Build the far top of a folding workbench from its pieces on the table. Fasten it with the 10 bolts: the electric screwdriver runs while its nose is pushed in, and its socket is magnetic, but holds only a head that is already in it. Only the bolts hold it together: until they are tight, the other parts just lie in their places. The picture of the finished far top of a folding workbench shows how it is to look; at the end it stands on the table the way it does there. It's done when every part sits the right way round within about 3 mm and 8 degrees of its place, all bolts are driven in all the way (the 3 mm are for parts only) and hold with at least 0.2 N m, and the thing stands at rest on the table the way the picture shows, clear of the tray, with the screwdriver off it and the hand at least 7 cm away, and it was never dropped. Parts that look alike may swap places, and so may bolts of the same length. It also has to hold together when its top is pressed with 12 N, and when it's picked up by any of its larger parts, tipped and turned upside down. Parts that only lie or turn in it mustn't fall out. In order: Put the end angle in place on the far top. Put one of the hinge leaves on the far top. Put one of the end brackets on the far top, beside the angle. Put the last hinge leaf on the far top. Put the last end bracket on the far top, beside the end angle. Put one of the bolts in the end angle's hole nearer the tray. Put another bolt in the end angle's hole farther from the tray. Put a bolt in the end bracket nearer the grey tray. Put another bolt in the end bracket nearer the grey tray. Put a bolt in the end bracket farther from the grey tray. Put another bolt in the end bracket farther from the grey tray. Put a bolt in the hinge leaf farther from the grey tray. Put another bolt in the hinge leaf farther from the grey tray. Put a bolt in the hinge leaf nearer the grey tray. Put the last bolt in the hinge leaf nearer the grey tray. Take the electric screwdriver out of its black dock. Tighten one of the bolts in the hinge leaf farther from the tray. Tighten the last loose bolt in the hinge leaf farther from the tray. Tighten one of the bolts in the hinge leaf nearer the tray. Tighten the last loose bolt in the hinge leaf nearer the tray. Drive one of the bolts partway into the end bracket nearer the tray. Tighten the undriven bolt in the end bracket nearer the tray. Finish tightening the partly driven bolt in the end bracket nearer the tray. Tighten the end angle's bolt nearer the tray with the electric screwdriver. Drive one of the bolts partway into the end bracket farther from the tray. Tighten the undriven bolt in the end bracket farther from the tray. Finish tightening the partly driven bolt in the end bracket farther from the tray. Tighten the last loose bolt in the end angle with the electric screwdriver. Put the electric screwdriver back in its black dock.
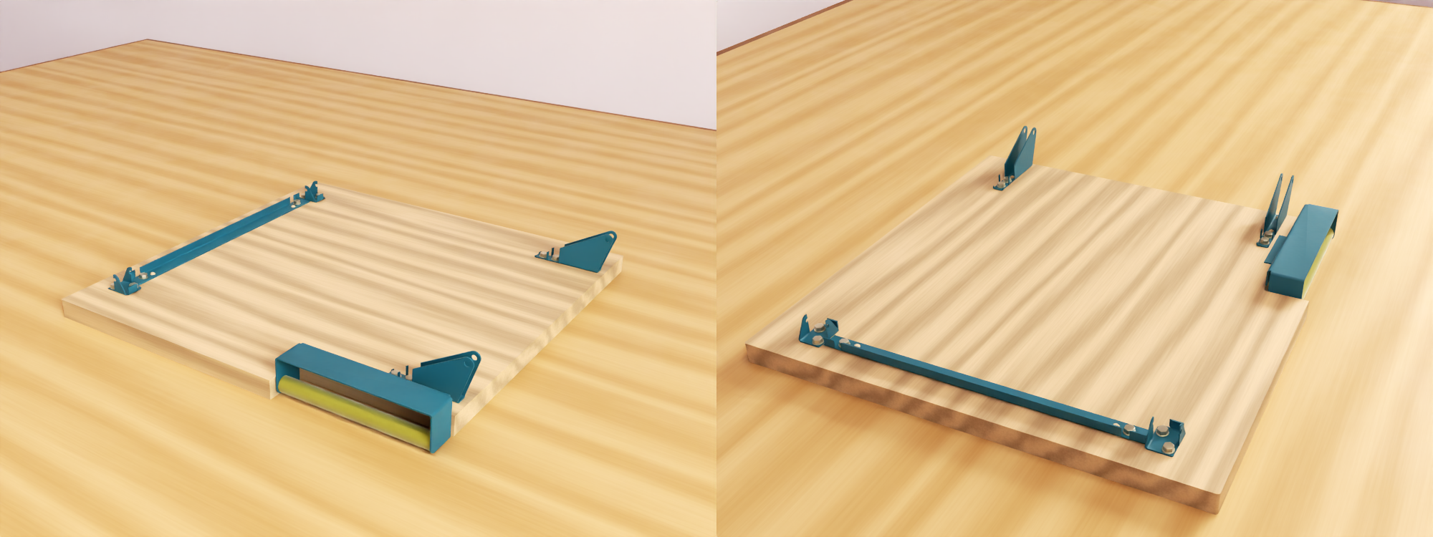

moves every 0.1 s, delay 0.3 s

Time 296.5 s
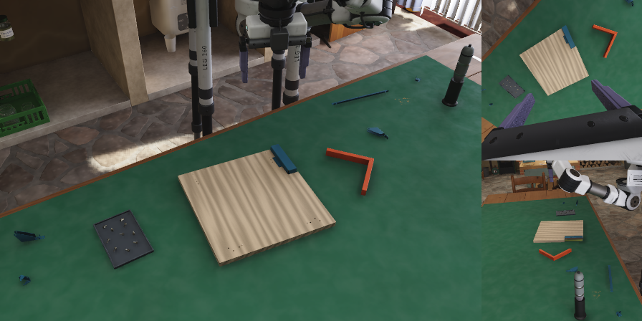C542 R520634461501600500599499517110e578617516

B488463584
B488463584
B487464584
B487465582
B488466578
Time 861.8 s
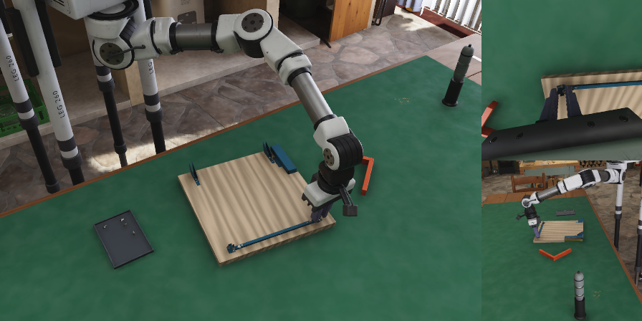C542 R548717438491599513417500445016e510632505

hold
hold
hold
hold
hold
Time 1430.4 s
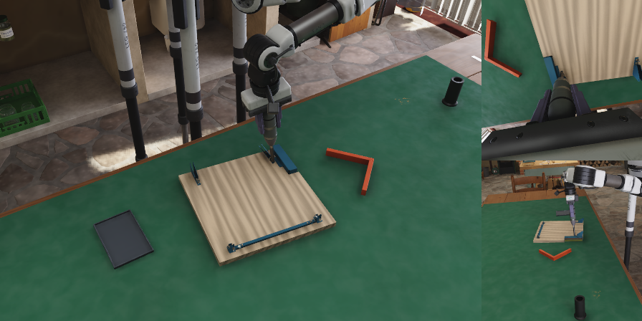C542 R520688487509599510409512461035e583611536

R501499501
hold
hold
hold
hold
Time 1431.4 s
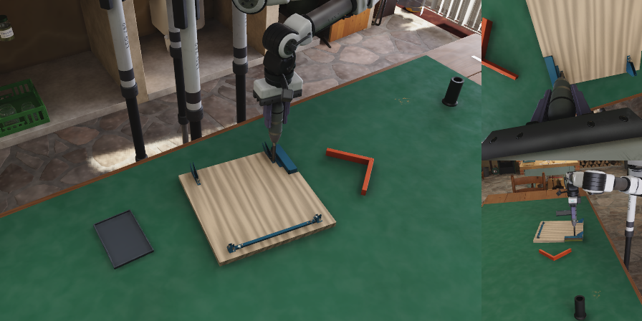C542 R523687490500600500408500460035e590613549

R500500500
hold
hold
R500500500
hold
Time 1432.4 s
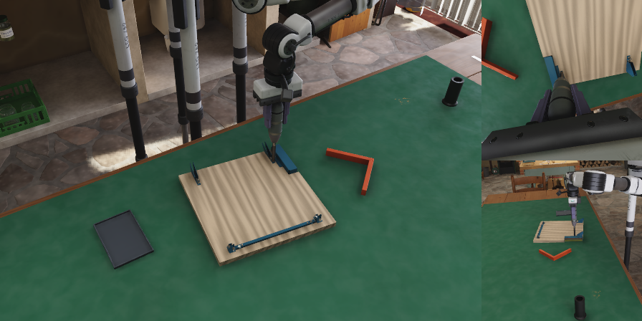C542 R523687490500600500408500460035e590613549

hold
hold
hold
hold
R500502500
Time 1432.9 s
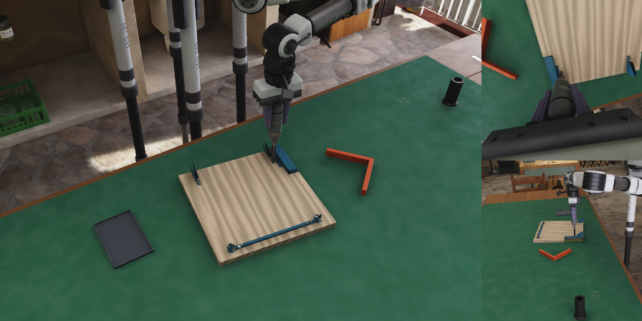C542 R523687490500600500408500460035e590613549

R500503500
R500504500
hold
hold
hold
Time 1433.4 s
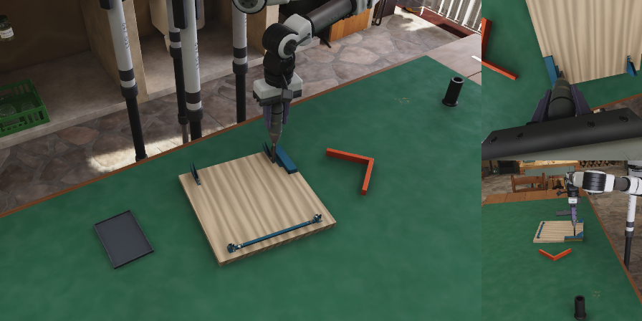C542 R523688490500600500408500460035e590613549

hold
hold
hold
hold
hold
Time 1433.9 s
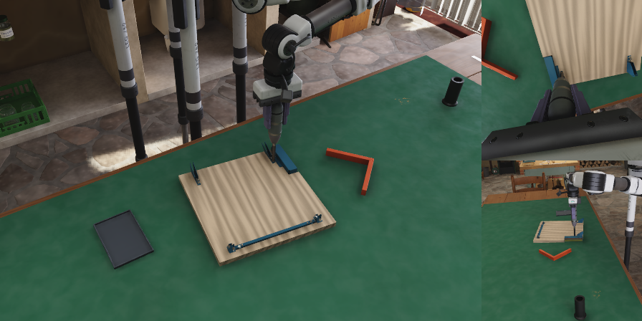C542 R523688490500600500408500460035e590613549

hold
hold
hold
hold
hold
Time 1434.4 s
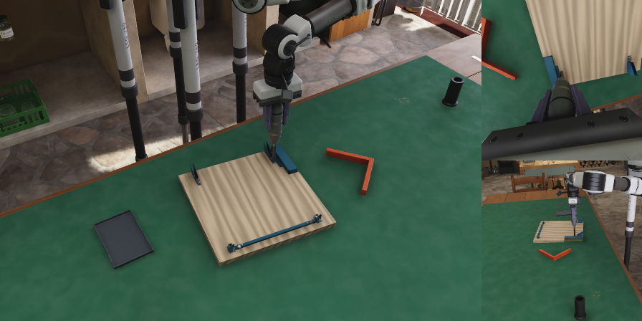C542 R523688490500600500408500460035e590613549

hold
R500503500
R500504500
R500505500
R500506500
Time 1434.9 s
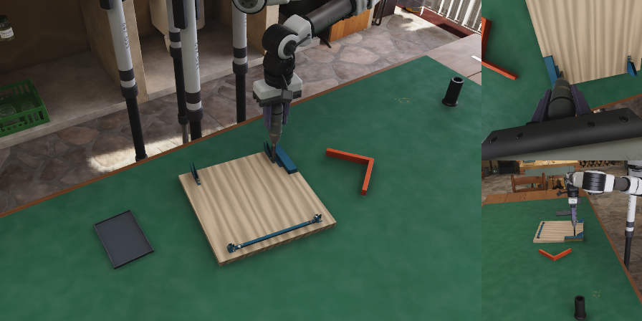C542 R523688490500600500408500460035e590613549

R500506500
hold
R501506500
hold
hold
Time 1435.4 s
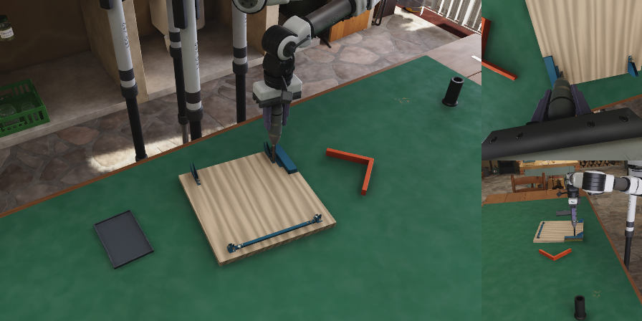C542 R523689490500600500408500460035e590614548

hold
hold
hold
R500505500
hold
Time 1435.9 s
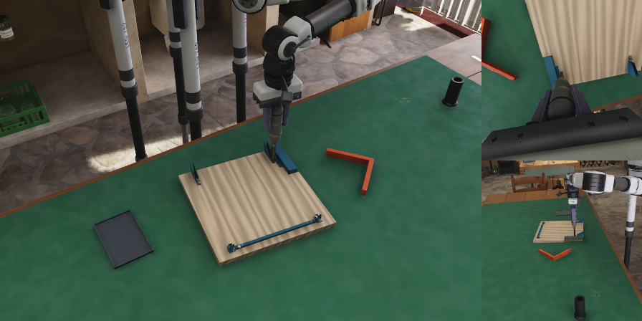C542 R523689490500600500408500460035e590614548

hold
hold
hold
hold
hold
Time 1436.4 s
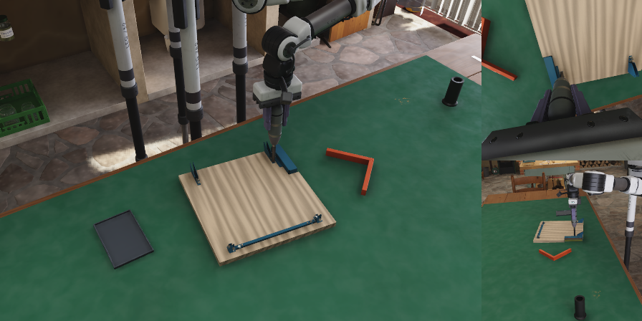C542 R523689490500600500408500460035e590614548

hold
hold
hold
hold
hold
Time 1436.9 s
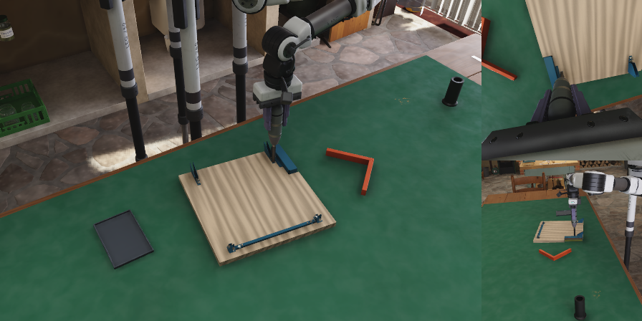C542 R523689490500600500408500460035e590614548

hold
hold
hold
hold
hold
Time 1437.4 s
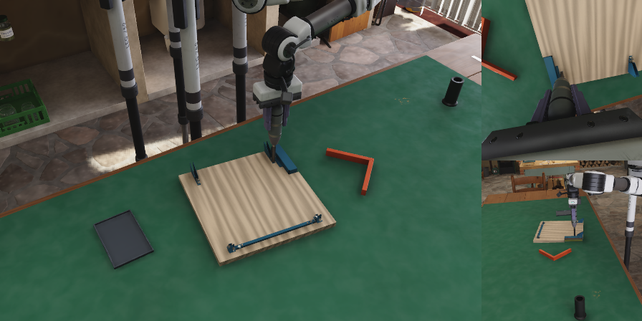C542 R523689490500600500408500460035e590614548

hold
hold
hold
hold
hold
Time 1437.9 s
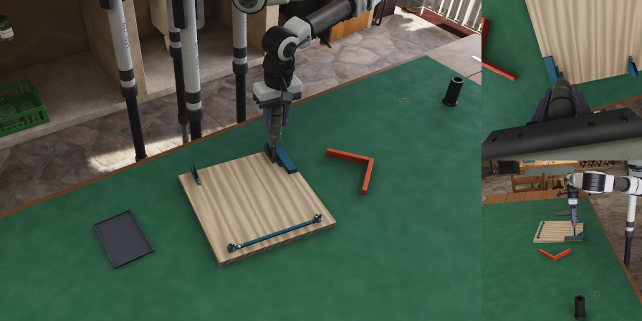C542 R523689490500600500408500460035e590614548

hold
hold
hold
hold
hold
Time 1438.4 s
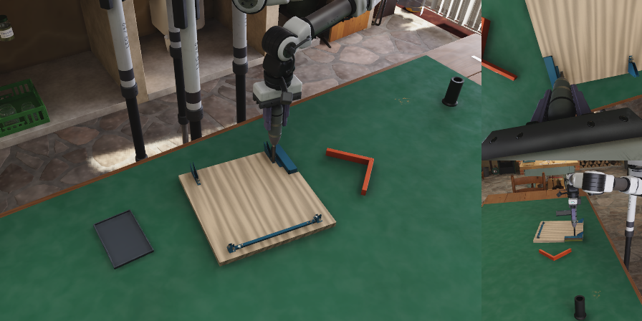C542 R523689490500600500408500460035e590614548

hold
hold
hold
hold
hold
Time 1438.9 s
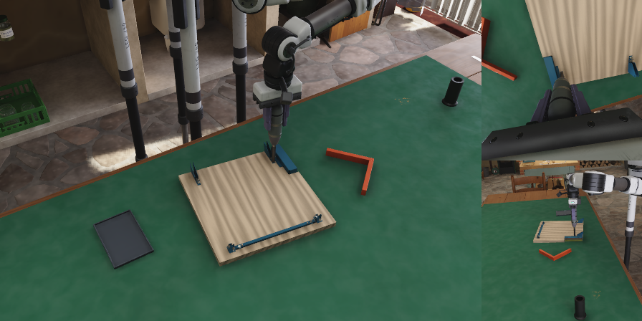C542 R523689490500600500408500460035e590614548

hold
hold
hold
hold
hold
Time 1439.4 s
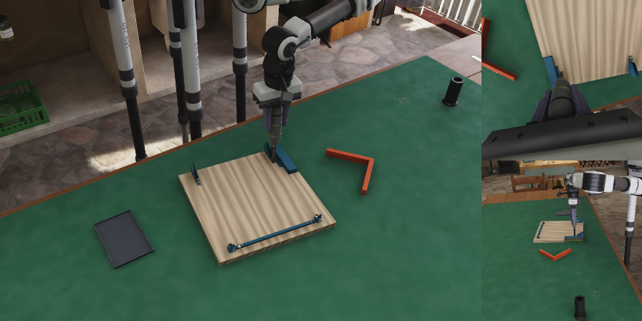C542 R523689490500600500408500460035e590614548

hold
hold
hold
hold
hold
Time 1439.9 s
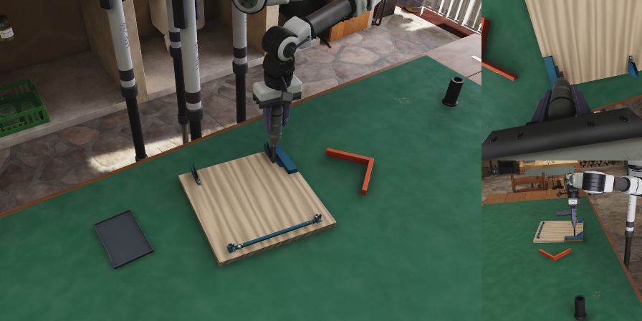C542 R523689490500600500408500460035e590614548

hold
hold
hold
hold
hold
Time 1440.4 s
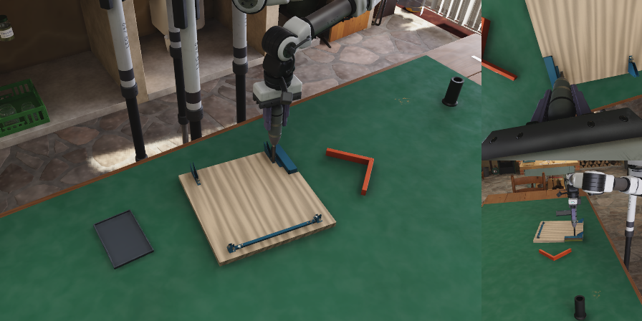C542 R523689490500600500408500460035e590614548

hold
hold
hold
hold
hold
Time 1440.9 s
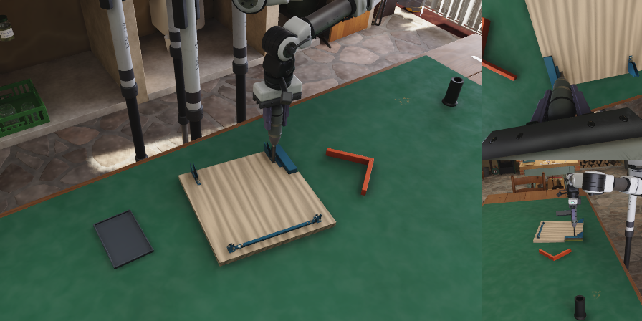C542 R523689490500600500408500460035e590614548

hold
hold
hold
hold
hold
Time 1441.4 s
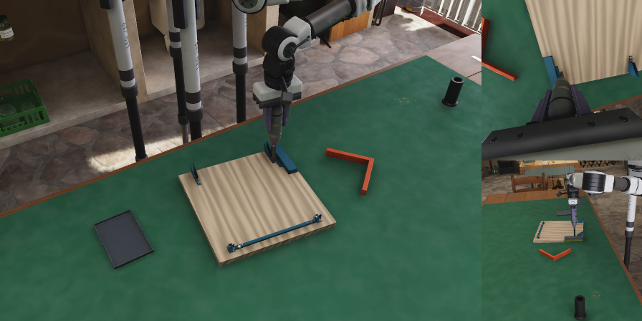C542 R523689490500600500408500460035e590614548

hold
hold
hold
hold
hold
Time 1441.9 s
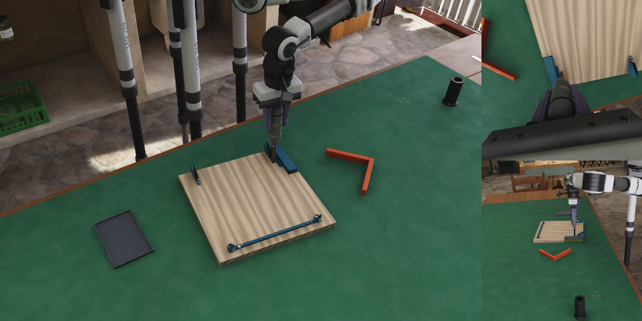C542 R523689490500600500408500460035e590614548

R500502500
R500498500
R500496500
hold
R500498500
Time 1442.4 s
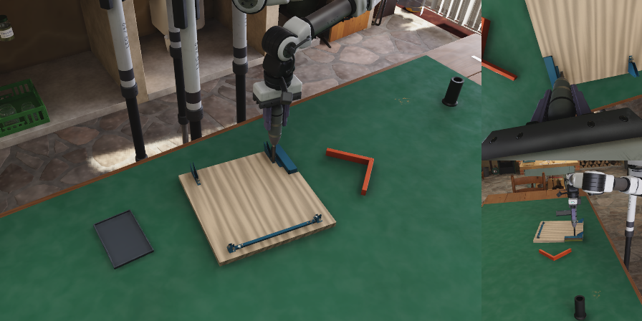C542 R523689490500600500408500460035e590614548

R500497500
hold
R500497499
hold
hold
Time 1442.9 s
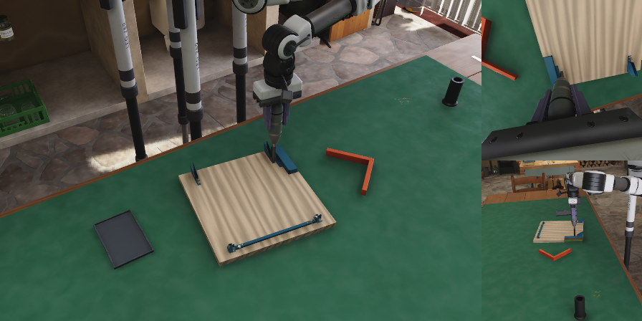C542 R523688490500600500408500460035e590613549

hold
hold
hold
hold
hold
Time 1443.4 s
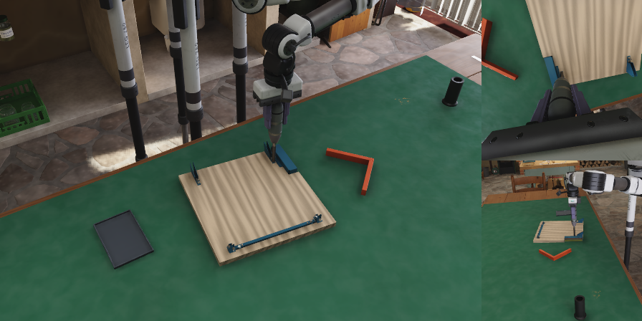C542 R523688490500600500408500461035e590613548

hold
R500498501
R500495501
R500491500
R500487500
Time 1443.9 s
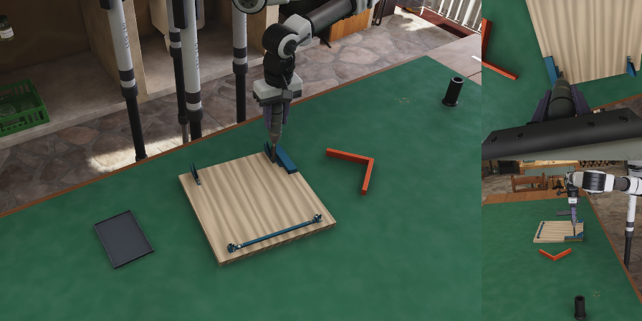C542 R523688490500600500408500460035e590613548

R500487501
R499491504
R497497508
R496500510
R496500509
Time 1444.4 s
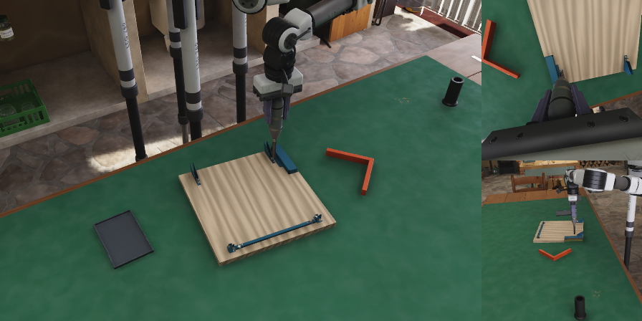C542 R523683490500600500408500461035e590611550

hold
hold
hold
hold
hold
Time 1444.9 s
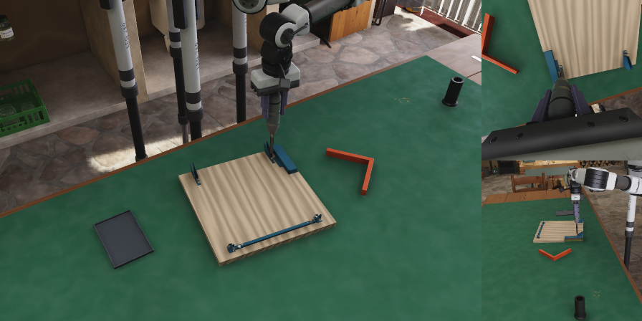C542 R521683494500600500408500461035e590610551

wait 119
R500501499
R500503498
R500505497
R500506498
R500505499
R500503500
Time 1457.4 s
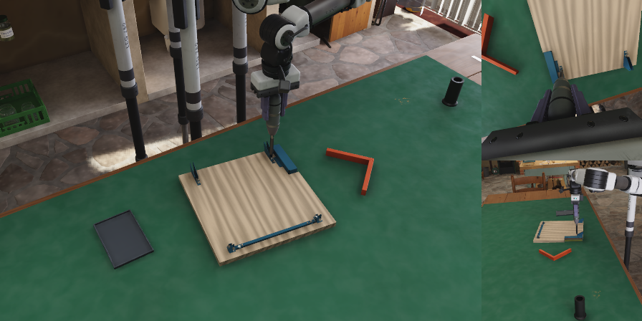C542 R521684493500600500408500461035e590611551

R500502500
R500502500
R500502500
hold
R500500500
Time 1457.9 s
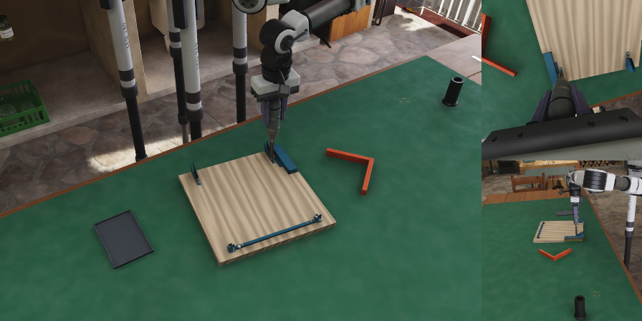C542 R521686493500600500408500461035e590612550

R501501500
hold
R502500501
R503500501
hold
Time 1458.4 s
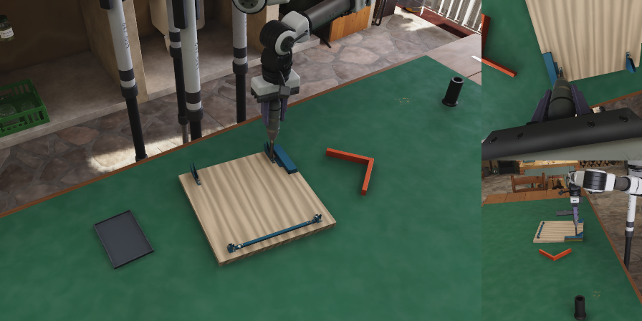C542 R521687492500600500408500461035e590612550

hold
R501501500
hold
hold
hold
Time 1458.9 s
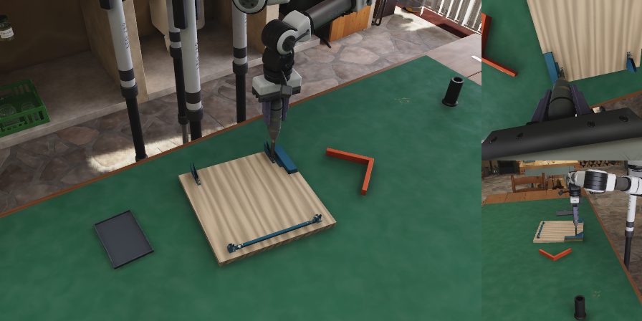C542 R522687493500600499408499460035e590612551

hold
hold
hold
hold
hold
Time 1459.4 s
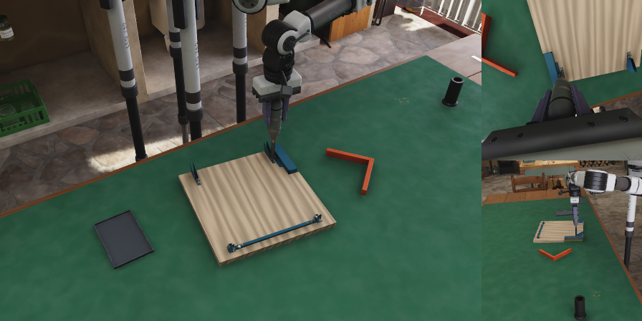C542 R522687493500600500408499460035e590612551

hold
hold
hold
hold
hold
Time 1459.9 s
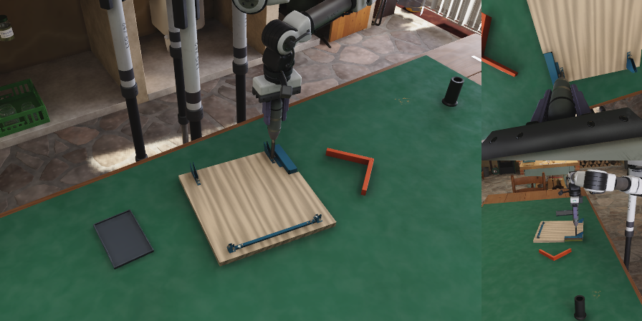C542 R522687493500600500408499460035e590612551

hold
R500500500
R500497500
R499494501
R498490502
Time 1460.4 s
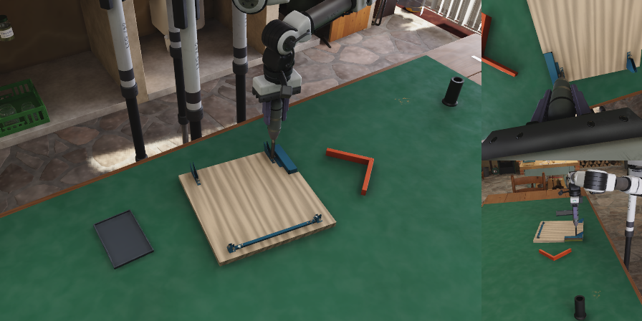C542 R522687493500600500408499460035e590612551

R497490503
R497492503
R497495503
hold
hold
